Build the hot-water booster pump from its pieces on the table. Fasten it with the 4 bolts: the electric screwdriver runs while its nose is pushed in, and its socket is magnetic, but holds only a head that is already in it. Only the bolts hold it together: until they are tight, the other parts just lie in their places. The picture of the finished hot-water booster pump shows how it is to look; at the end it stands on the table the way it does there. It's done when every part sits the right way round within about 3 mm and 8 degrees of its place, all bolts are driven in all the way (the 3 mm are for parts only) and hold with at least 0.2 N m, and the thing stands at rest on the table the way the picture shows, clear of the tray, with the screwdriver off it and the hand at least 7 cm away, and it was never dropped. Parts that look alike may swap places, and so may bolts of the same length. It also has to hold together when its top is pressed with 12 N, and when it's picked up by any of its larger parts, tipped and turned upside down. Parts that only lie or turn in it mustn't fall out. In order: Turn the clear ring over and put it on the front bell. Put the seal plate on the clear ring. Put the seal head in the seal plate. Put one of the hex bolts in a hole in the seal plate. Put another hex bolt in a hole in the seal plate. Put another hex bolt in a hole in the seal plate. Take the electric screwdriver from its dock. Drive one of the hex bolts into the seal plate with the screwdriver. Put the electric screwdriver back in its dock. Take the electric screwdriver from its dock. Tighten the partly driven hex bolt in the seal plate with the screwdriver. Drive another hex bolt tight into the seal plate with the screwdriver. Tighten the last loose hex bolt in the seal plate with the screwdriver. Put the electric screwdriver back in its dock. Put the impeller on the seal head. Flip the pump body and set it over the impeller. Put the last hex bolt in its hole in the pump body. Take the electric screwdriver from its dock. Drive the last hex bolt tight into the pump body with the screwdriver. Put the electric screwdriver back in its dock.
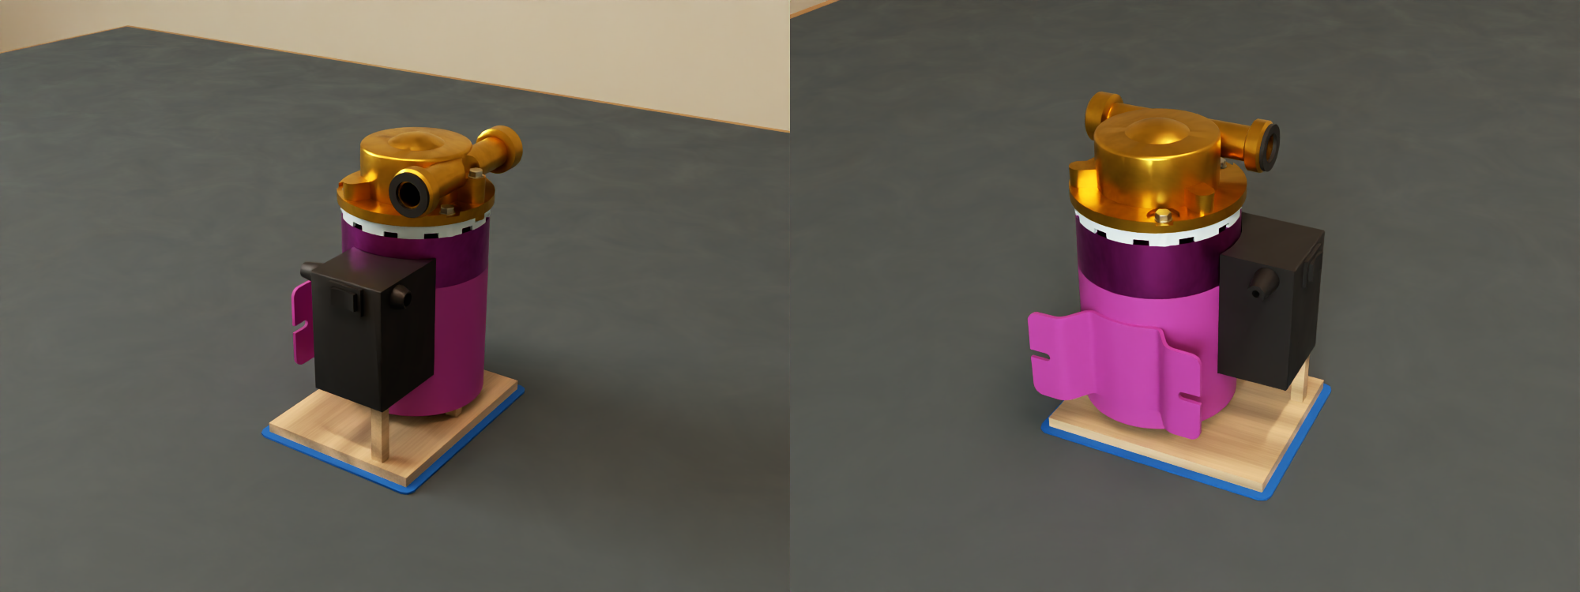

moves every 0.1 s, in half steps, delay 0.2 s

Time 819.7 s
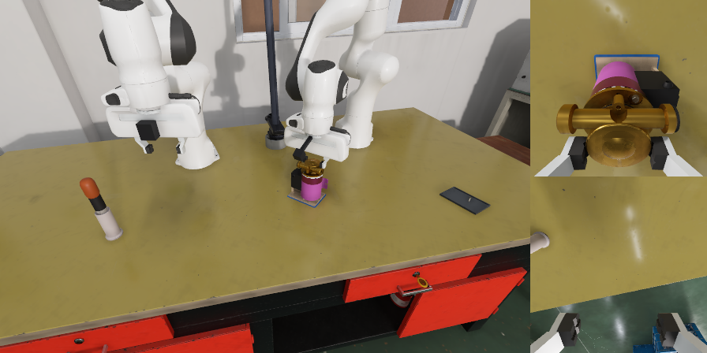C534 R440572384500600500600500492065e398480489 L534609425500600500420500560050e578483502

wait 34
L500502500
L500504500
L500504500
L500502500
L500502500
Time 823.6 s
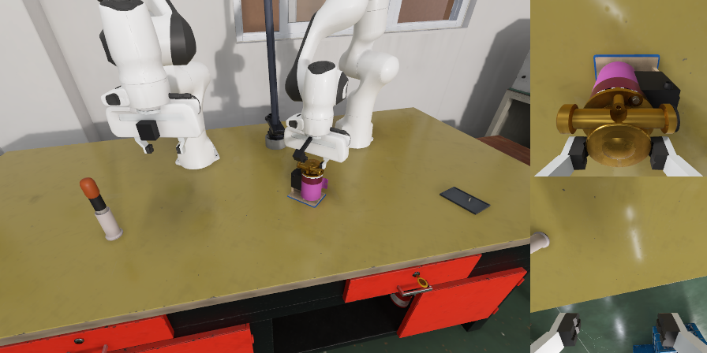C534 R440572384500600500600500492065e398480489 L534610425500600500420500560050e578483502

L500504500
L500504500
L500504500
L500504500
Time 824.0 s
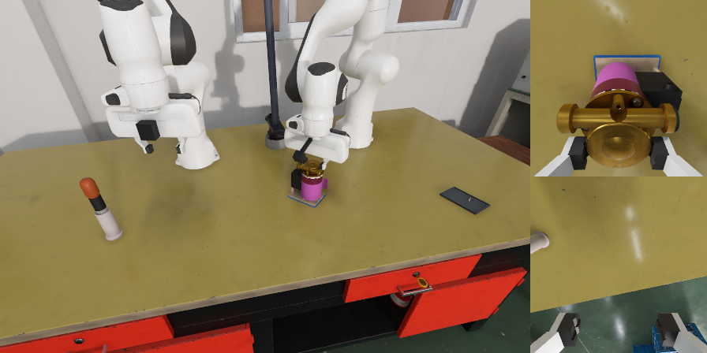C534 R440572384500600500600500492065e398480489 L534611425500600500420500560050e577483502

L500504500
L500506500
L500506500
hold
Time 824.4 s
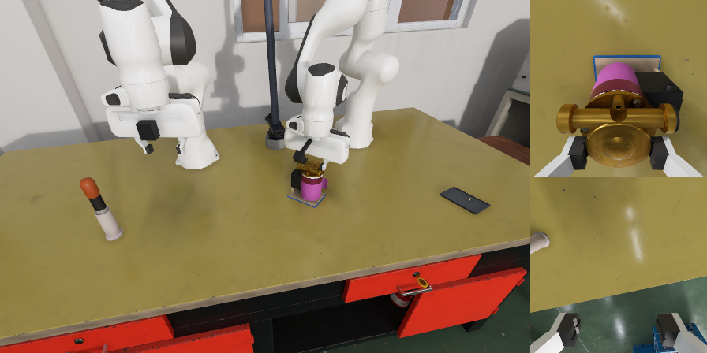C534 R440572384500600500600500492065e398480489 L534611425500600500420500560049e577483501

hold
L500508500
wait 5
Le521502479
hold
L500508500502500500500
hold
hold
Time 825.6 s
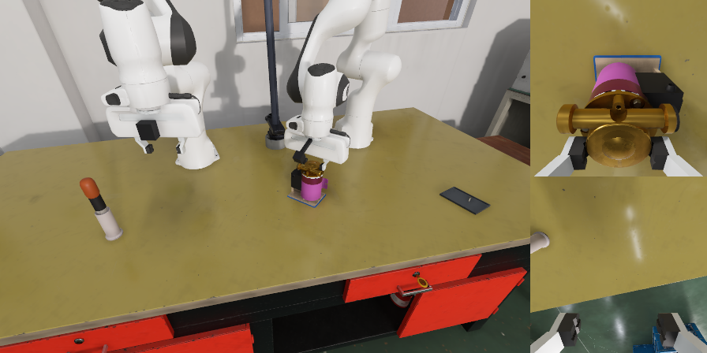C534 R440572384500600500600500492065e398480489 L534611425500600500420500560050e580483499

R500500500
hold
hold
hold
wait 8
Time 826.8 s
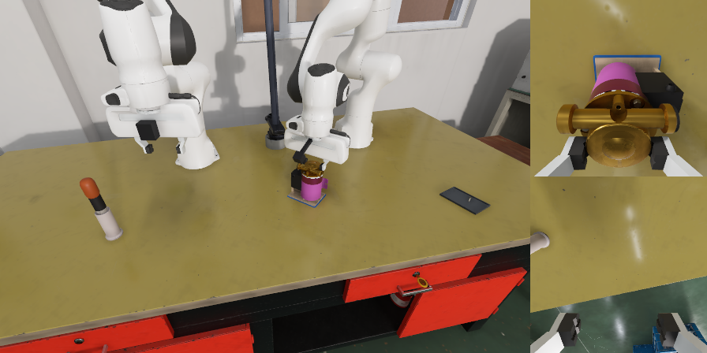C534 R440572384500600500600500492065e398480489 L534611425500600500420500560050e580483499

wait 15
L500506500500500500515
L500504500500500500510
L500500502
L498498502
hold
hold
hold
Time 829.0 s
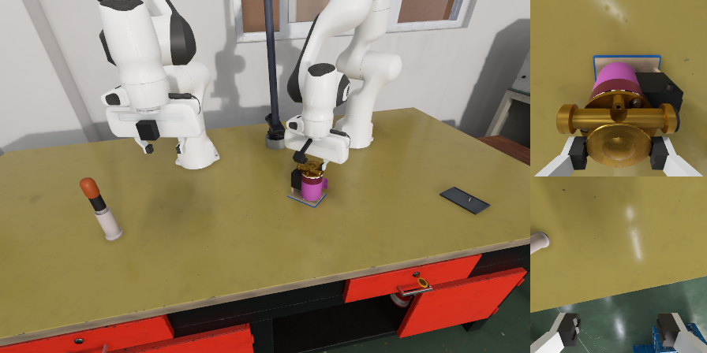C534 R440572384500600500600500492065e398480489 L534611425500600500420500560054e580483499

hold
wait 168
L500494500500500500503
L500476498
L500454498500500500492
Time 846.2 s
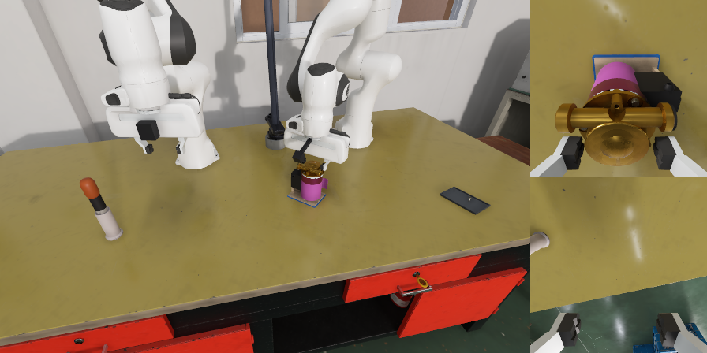C534 R440572384500600500600500492065e398480489 L534611425500600500420500560060e580483500

L502430498500500500492
L502414498500500500492
L500402498500500500492
L500400498
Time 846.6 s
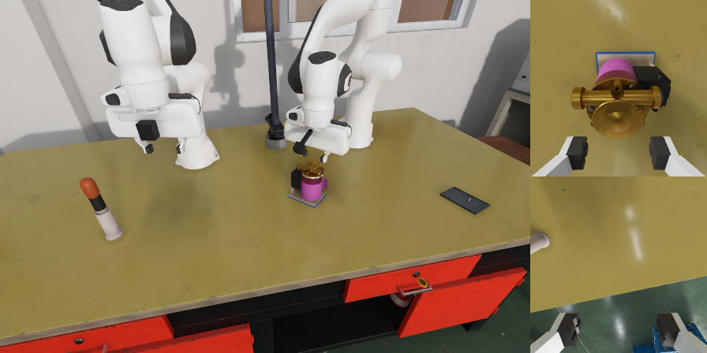C534 R440572384500600500600500492065e398480489 L535599425499600500420500560055e588479507

L498400496
L498402498502500498492
L500402502
L502406504502500500492
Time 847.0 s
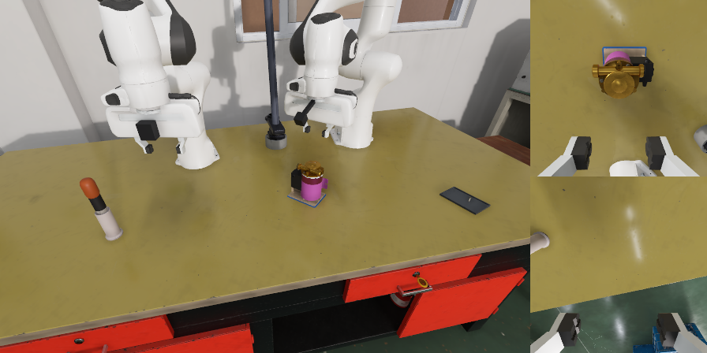C534 R440572384500600500600500492065e398480489 L534578424499600500420500560039e595477516

L502414504
L500430502502500500492
L500454500
L500478498500500498492
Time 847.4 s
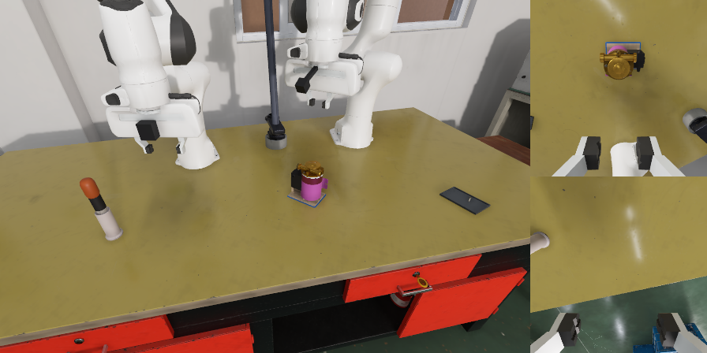C534 R440572384500600500600500492065e398480489 L535559425499600500420500560023e600477522

L500492498
L500498500500500500496
L500500500
hold
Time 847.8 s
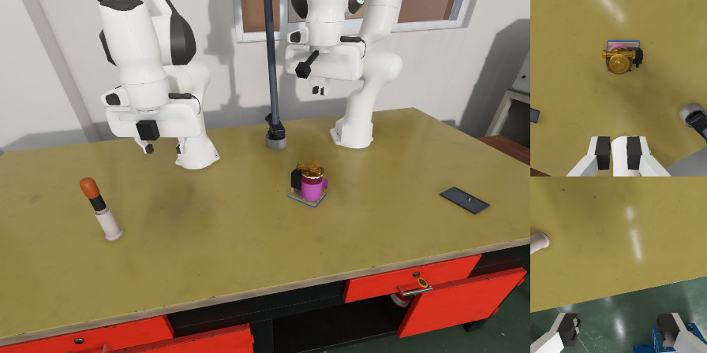C534 R440572384500600500600500492065e398480489 L535554425500600500420500560009e601477522

hold
hold
L500502498502498500500
L502504498502494500500
L506506496502488502500
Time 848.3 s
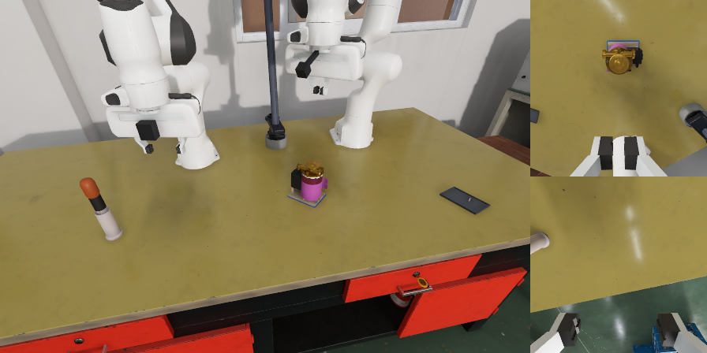C534 R440572384500600500600500492065e398480489 L535554425500600501419500559009e600477522

L508508493502482502500
L511512489504478502500
L513514489506474504500
L515516487506468504500
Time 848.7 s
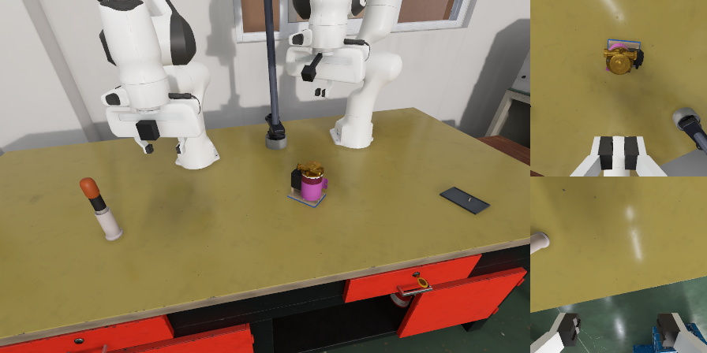C534 R440572384500600500600500492065e398480489 L536556423499600503413498548009e600477521

L515518485506462504500
L519522483508458503500
L525524480508454503500
L527524478510450505500
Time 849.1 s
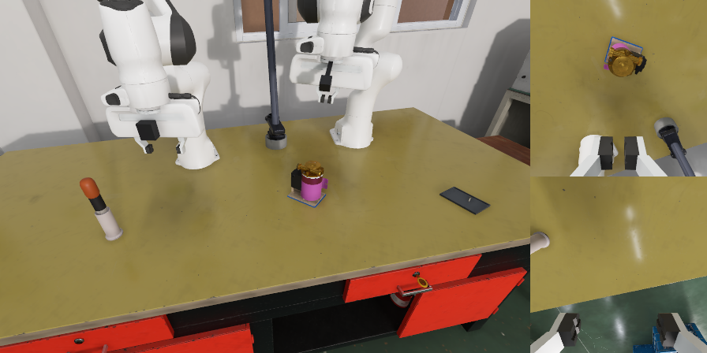C534 R440572384500600500600500492065e398480489 L540560420494600507403493522009e598477518

L529526478512444505500
L531528478512440503500
L534530476514436503500
L538532473516434503500
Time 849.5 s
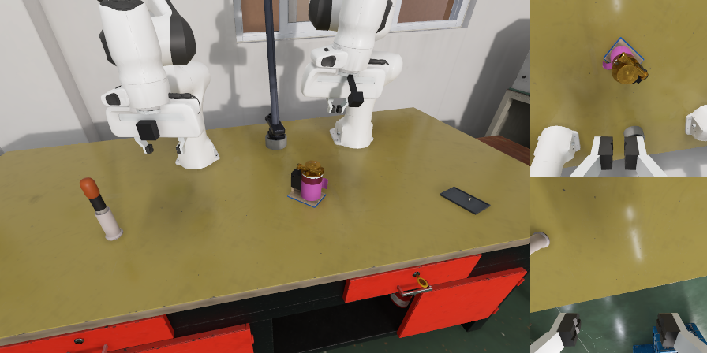C534 R440572384500600500600500492065e398480489 L546566415487598512403490479009e597477515

L542534471516430503500
L544534473518426503500
L548536473520422503500
L550538473522420503500
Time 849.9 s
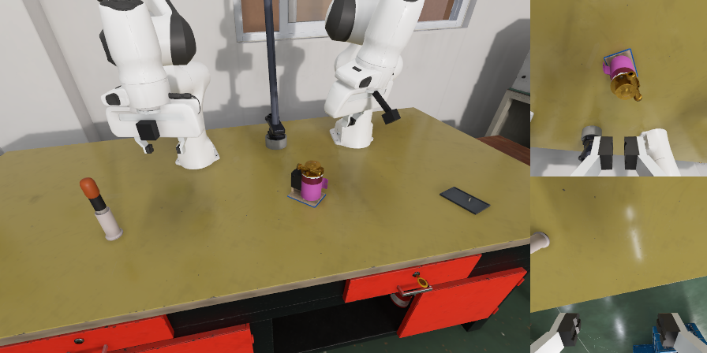C534 R440572384500600500600500492065e398480489 L556573410477596515428494430009e596478509

L556538472524420504500
L560538474524418504500
L563540476526414502500
L567542476528414504500
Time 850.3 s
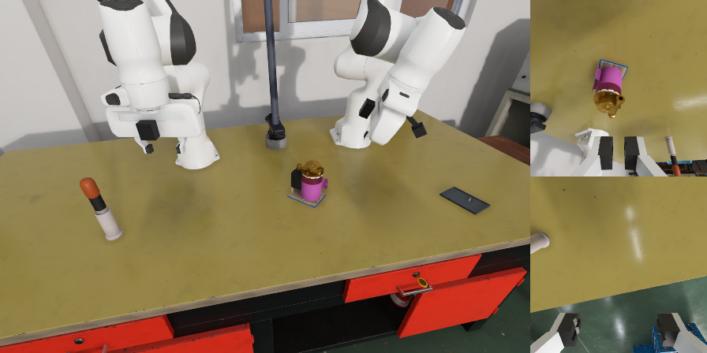C534 R440572384500600500600500492065e398480489 L567581404465593514483509402009e595480503

L571542477530414504500e514510467
L573542479532412506500
L573542483533412508500
L577542487535412508500
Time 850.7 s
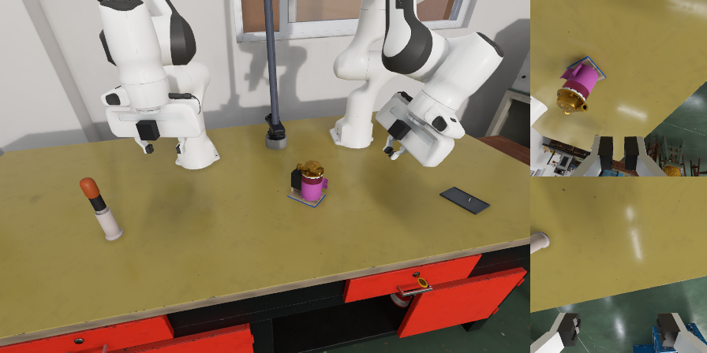C534 R440572384500600500600500492065e398480489 L582590399454588508546532417009e598482496

L579542489537412508500e522512470
L580544493537414510500
L582544497535414510500
L582542501535416512500e528514476
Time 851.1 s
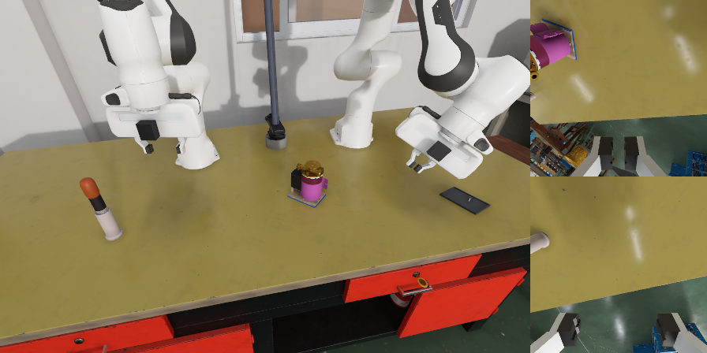C534 R440572384500600500600500492065e398480489 L599600396446584498582552475009e602485489

L582542503535418514500
L581542507535420514500
L577542511535422516500e531514482
L577540515533424516500
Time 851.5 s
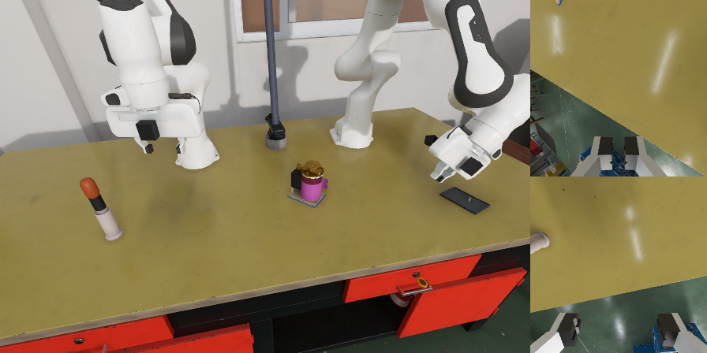C534 R440572384500600500600500492065e398480489 L617609397443581485571557542009e608488484

L575540517531426518500
L571536519529430518500e531514488
L570538523529434518500
L564534524527438518500
